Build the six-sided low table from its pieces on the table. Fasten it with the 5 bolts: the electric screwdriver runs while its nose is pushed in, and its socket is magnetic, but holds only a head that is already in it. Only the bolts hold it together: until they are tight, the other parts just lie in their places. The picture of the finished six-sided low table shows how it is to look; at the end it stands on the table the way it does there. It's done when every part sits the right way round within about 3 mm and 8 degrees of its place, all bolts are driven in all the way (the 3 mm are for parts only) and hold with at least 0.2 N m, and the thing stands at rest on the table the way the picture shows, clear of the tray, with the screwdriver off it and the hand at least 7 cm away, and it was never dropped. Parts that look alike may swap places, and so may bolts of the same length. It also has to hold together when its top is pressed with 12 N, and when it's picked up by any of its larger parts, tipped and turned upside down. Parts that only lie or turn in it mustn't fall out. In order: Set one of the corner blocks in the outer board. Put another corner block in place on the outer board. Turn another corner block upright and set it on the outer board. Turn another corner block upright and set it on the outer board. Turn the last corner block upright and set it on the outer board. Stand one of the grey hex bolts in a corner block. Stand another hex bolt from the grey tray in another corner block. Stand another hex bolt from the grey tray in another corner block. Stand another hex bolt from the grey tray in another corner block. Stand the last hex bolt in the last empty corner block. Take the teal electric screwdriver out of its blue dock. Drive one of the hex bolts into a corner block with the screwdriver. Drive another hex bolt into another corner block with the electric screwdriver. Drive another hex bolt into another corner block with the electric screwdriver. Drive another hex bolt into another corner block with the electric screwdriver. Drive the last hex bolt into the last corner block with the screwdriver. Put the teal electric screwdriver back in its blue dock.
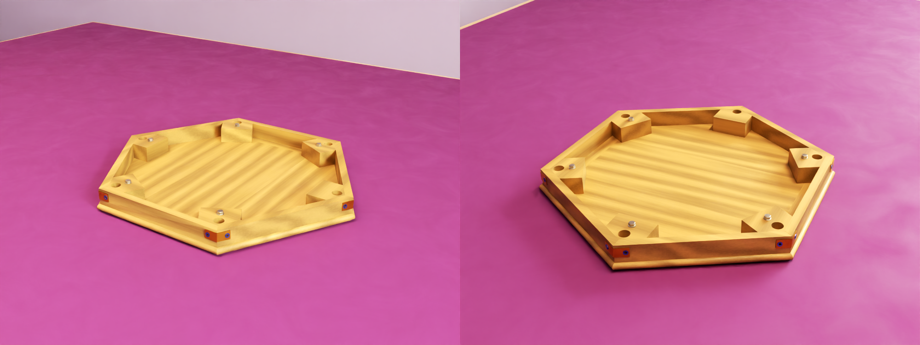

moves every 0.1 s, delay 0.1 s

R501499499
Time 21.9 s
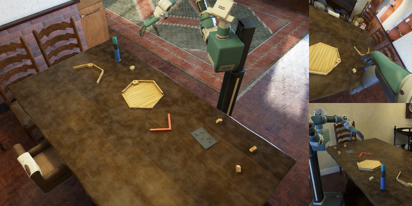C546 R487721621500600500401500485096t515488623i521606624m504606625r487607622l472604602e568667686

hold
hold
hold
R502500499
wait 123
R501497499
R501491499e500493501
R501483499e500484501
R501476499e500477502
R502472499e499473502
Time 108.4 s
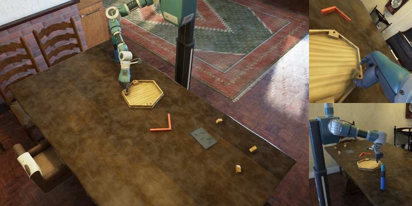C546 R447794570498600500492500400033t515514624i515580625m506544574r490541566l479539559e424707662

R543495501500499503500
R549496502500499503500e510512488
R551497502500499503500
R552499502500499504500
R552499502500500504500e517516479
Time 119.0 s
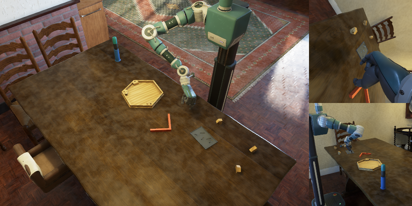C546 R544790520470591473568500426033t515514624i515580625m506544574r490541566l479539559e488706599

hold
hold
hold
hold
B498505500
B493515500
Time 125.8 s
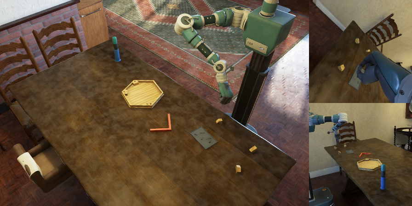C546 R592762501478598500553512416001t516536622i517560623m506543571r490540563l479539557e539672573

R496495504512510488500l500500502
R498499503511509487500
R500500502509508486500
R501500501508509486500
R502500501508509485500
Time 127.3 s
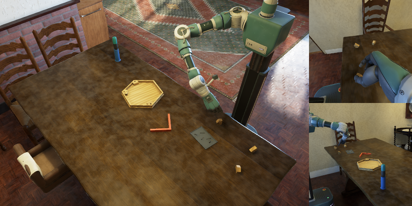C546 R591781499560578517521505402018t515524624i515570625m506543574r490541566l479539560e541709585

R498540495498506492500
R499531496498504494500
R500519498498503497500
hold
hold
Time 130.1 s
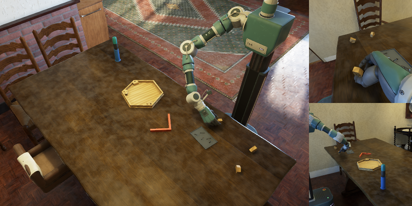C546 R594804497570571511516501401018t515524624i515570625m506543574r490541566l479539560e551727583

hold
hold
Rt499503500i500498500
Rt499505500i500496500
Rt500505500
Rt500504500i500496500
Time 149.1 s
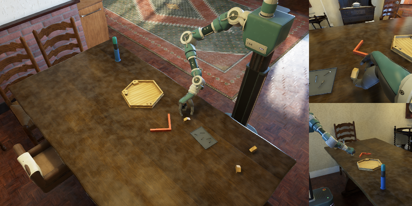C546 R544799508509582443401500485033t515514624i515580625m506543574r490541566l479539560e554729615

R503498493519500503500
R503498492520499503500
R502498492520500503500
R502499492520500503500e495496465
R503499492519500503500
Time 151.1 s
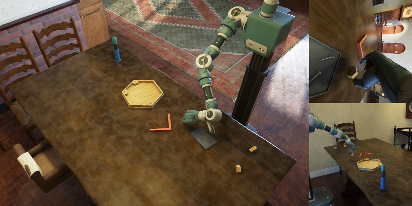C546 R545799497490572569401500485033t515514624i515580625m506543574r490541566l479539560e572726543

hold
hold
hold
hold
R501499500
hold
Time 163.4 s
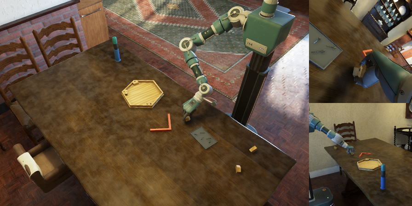C546 R544804504476597502424482437022t515521624i515571625m506545562r490543556l478541551e551728592

R502500498514493509500
R503501498514493510500
R503502498514493510500
R503502497514493510500
R503502497514493510500e503498479
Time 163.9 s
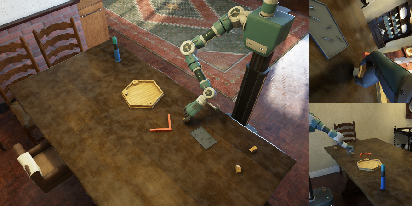C546 R544804504460590520435488425022t515521624i515571625m506545562r490543556l478541551e551727584

R504503498514493509500
R503504498514493509500t501510499
R503504498512494508500
R503504499510495507500
R503504499507496505500
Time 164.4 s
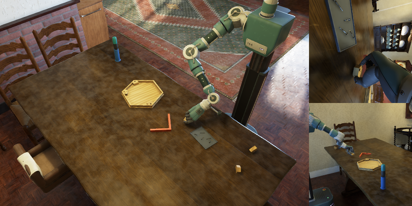C546 R545806503443574535446498416022t515521624i515571625m506545562r490543556l478541551e554728573

R502504500504498503500t501509498i501491498
R501503500t500504499i500496499
R501501500t500499500i500501500
Rt500499500
Rt500498500i500502500
Rt500498500i500502500
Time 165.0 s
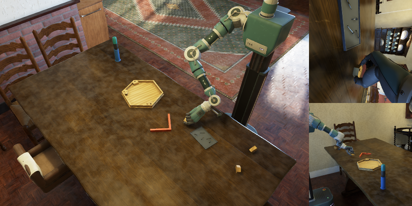C546 R545807503440571536448500415025t515519624i515573625m506545562r490543556l478541551e555729571

Rt500496500i500504500
Rt500494500i500506500m500499505r500498504l500500503
Rm500498507r500499503l500499503
Rt500497500m500498508r500498507l501498506
Rm500500506r500500504l500499503
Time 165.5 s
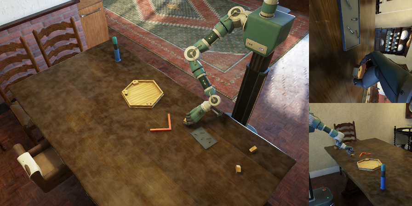C546 R545807503440572536448500415033t515513624i515579625m506543568r490542559l478541553e555729571

Ri500501500m500500505r500500504
Rr500500502l500500502
Rm500500502r500500502
Rt500501500
Rr500500502l500500502
Rr500499501
Rr500499501
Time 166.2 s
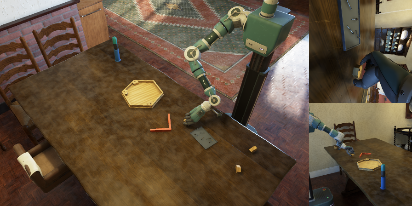C546 R545807503440572536448500415034t515513624i515580625m506543574r490540566l478539559e555729571

Rl501499501
hold
R501498500499500498500
R500497501497500494500
R498496502494500491500
R498496502493499488500e488490518
R498497502492499486500
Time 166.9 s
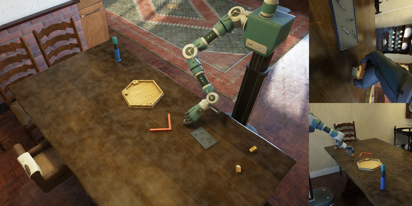C546 R544806503449581531448500414034t515513624i515580625m506543574r490540566l479539560e552726577

R498497502491500485500
R498498503491500484500
R497498502490500484500
R497498502490500485500e491490522
R497499503491500485500
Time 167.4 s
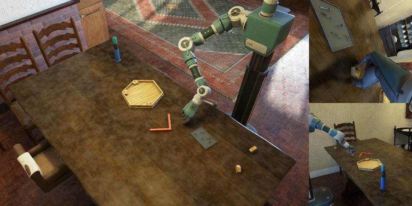C546 R543806504474595515448500414034t515513624i515580625m506543574r490540566l479539560e547722589

R497499502491500485500
R497500502491500485500
R498501502493500488500
R498501502494500491500
R500501501496500494500
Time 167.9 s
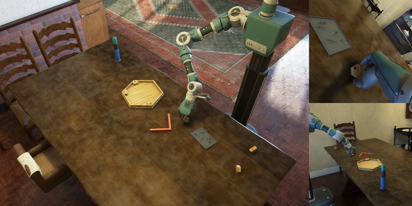C546 R542807505497600501449500414034t515513624i515580625m506543574r490540566l479539560e545719598

hold
hold
Rt500501500i500499500
Rt500505500i500495500
hold
Rt500505500i500495500
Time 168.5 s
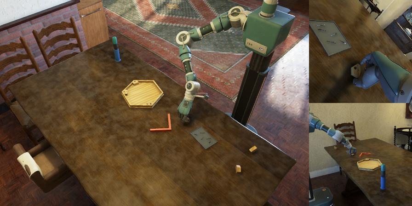C546 R542807505500600500448500414030t515516624i515578625m506543574r490540566l479539560e545719599

Rt500504500i500495500
Rt500504500i500495500
Rt500504500i500495500
R501499500t500500499i500499500
Rt501504499i501495499m500500499r500500499l500501499
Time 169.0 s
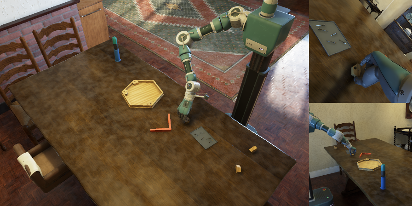C546 R542807505500600500448500414023t515520624i515573626m506543574r490540566l479539560e545719599

Rt501509498i501491498m500500497r500500497l500500497
Rt501510499i501490498l501500497
Rm500500497r500500497l501500497
Rt500510499m500500497r500500497l501501497
Rm500500497
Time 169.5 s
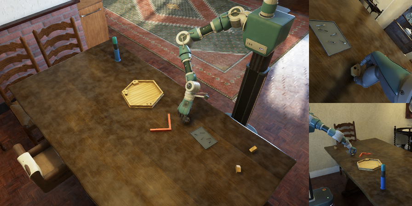C546 R542807505500600500448500414022t515521624i515572625m506543570r490540562l479539556e545719599

Rm500500497r500500497l500500498
Rm500500497r500501497l500500498
Rm500500497l500500498
Rm500500497r500501497l500501498
Rt501509498m500500497
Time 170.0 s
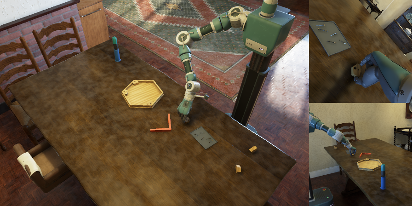C546 R542807505500600500448500414022t515521624i515572625m506543566r490541558l479540553e545719599

Rm500501498r500501498l500501499
Rl500501499
Rm500501499r500501499
Rr499501499l500501499
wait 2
Rr500501500
R501497500
R502487500
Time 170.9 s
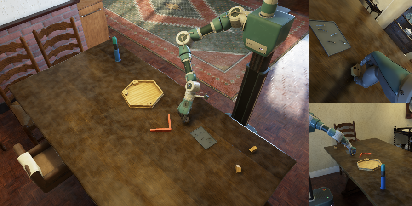C546 R542807505500600500448500414022t515521624i515572625m506545563r490543556l478542551e545719599

R501473501
R498460505500499500500e490475512
R495453510500498500500
R490451515500497500500
R488452518500495500500
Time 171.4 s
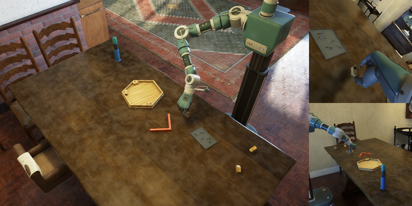C546 R540789508500600500450500413022t515521624i515572625m506545563r490543556l478542551e541707607

R485453521501495500500
R484455523501495500500e498466529
R481460527500494499500
R478467532500493499500
R474477538500491500500
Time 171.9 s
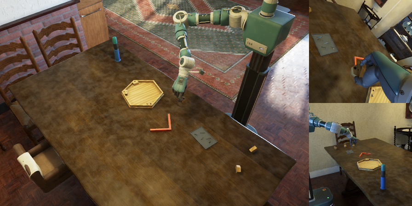C546 R531766520500600500459500409022t515521624i515572625m506545563r490543556l478542551e541690624

R472485541500490500500
R470493542500490500500
R469500541500490500500
R470510540501490500500
R472518539501490500500
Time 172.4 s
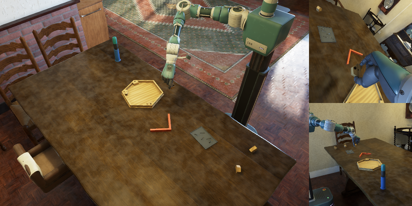C546 R515762542500600500475500403022t515521624i515572625m506545563r490543556l478542551e547685639

R476527535500491500500
R480535531500493500500
R484542525500495500500
R487544520500495501500
R489544518500495501500e495520486
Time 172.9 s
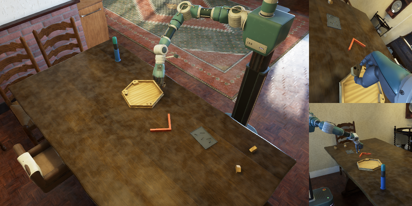C546 R503780559501600500488500401022t515521624i515572625m506545563r490543556l478542551e548692638

R490541517500496501500
R491533514500497501500
R494525511
R497513506500499501500
hold
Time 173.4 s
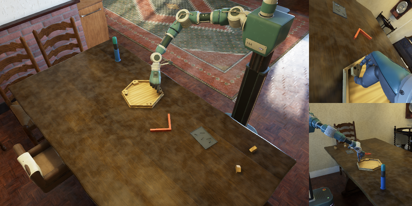C546 R498798567500600500493500400022t515521624i515572625m506545563r490543556l478542551e547701633

R502499500
hold
hold
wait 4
R502503499500499499500
R502508499499499498500
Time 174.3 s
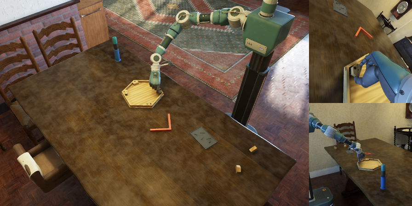C546 R498799567500600500494500400022t515521624i515572625m506545563r490543556l478542551e547701632

R502511500
R502510500
R503507500
R502504499500500500500
R503503500
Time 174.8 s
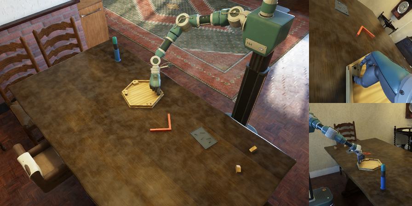C546 R498804566502600499495499400022t515521624i515572625m506545563r490543556l478542551e547705630

hold
R504501500
hold
R503501500
hold
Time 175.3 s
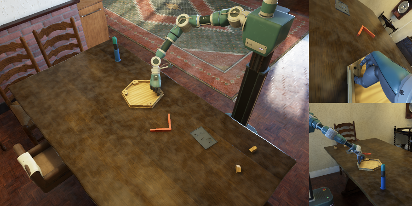C546 R499805567502600499495499400022t515521624i515572625m506545563r490543556l478542551e547706630

R503501500
R502501500
hold
hold
hold
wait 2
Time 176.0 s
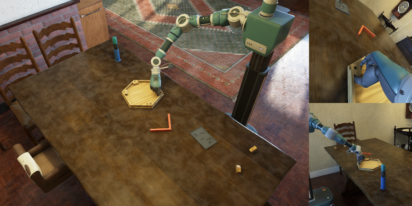C546 R499805567502600499495499400022t515521624i515572625m506545563r490543556l478542551e547706630

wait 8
R500501500t501508499i501492499
Rt500504500i500496500
Rt499500500i500501500
R501500500t500499500
Rt500498500i500502500
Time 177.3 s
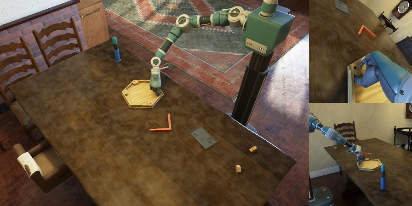C546 R499805567502600499495499400023t515521624i515572625m506545563r490543556l478542551e547706629

Rt500498500i500502500
Rt500498500i500502500
Ri500502500m500500501r500499501l500500501
Rm500499505r500498503l500498504
Rt500499500i500501500m500498507r500499503l500499503
Ri500501500m500498508r500498506l500499504
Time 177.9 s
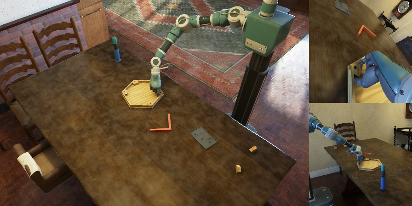C546 R499805567502600499495499400027t515518624i515576625m506543567r490542558l478540554e547706629

R499491500t500497500i500503500m500500506r500500504
R495481500t500499500i500501500m500501504r500499503l501498504
R495474500t500496500i500504500r500500502
R498473500m500500502r500500502l501499503e498484505
R500480500i500502500m500500501r500500502
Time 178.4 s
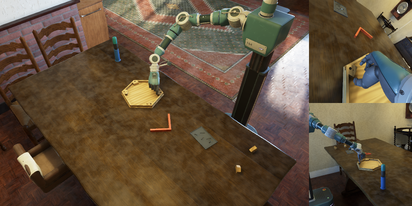C546 R497796567502600499495499400033t515514624i515580625m506543574r490541564l479539558e547701632

R500490500r500500502
Rl500500501
hold
R502499499
hold
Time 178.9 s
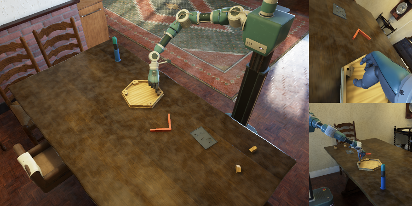C546 R496794567502600499495499400034t515513624i515580625m506543574r490541566l478539560e547699632

hold
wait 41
B500504500
B500513500
B500525500
B500537500
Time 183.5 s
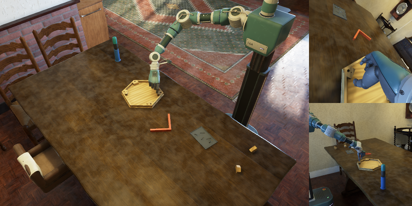C546 R499795563502600499495499400034t515513624i515580625m506543574r490541566l478539560e550699629

B500548500
B500556500
B500562499
B500566499
B500567499
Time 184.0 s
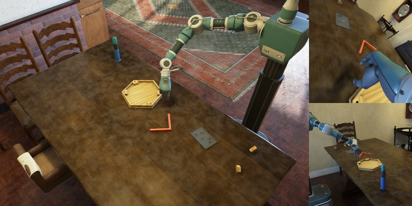C546 R520794541502600499495499400034t515513624i515580625m506543574r490541566l478539560e570699607

B500566500
B500563500
B500559500
B500551500
B500542500
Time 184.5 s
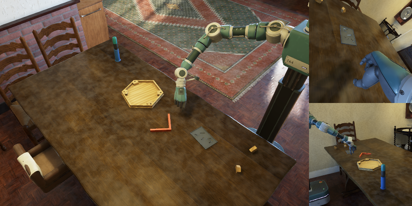C546 R542794517502600499495500400034t515513624i515580625m506543574r490541566l478539560e592699583

B500531500
B501520499
hold
hold
hold
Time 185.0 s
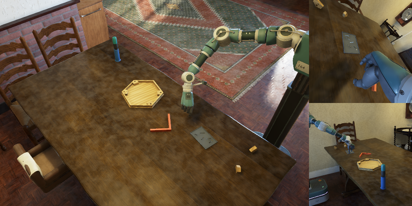C546 R547794510502600499494499400034t515513624i515580625m506543574r490541566l478539560e598700576

hold
hold
hold
hold
hold
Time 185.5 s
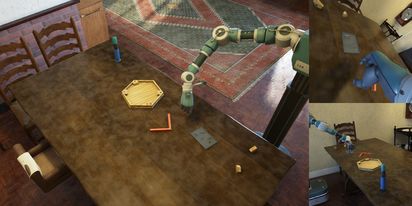C546 R547794510502600499494499400034t515513624i515580625m506543574r490541566l478539560e598699576

hold
hold
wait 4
R503497498t500501500
R511492492502503502500
R519487486504506504500i500499500
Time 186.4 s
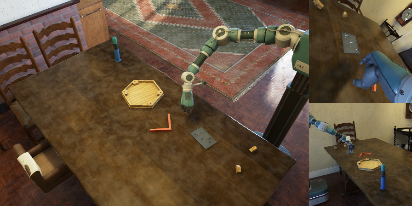C546 R549793509501600500493501400033t515513624i515580625m506543574r490541566l478539560e598698577

R524483482505507505500
R526482480505507505500
R526482480505507505500t500501500i500499500e496478498
R527484479505506505500
R527485478505506504500
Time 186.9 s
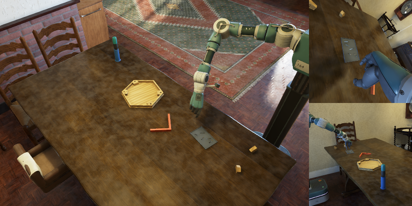C546 R561784499492599510481508402032t515514624i515579625m506543574r490541566l478539560e597687579

R529487478506507504500
R532487474507509505500
R537489469509511506500
R540492465510513507500e485509461
R540495463511513507500
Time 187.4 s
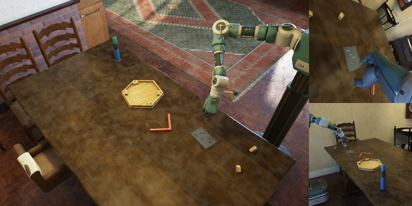C546 R578779485486596525463519409032t515514624i515579625m506543574r490541566l478539560e593689568

R540497463512513507500
R542499464512513506500
R543501465512513505500e496513426
R543502465513513504500
R540503465513513504500
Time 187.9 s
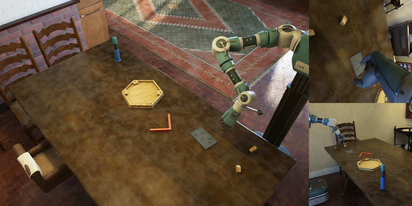C546 R599778467486586548441532426032t515514624i515579625m506543574r490541566l478539560e589696532

R540506466514513503500
R539510467513512503500e526518433
R539514468511510502500
R537519468510510501500
R536523469510510501500
